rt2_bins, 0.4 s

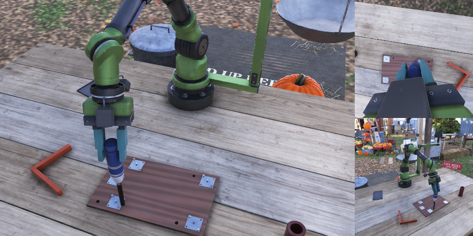R 536 8 976, 33 12 -93, 33 -94 -1, 34. Camera 966 331 1502, -72 -29 -64, -36 93 -1

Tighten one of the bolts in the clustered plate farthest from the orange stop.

0 128 126 126 128 128 125 254
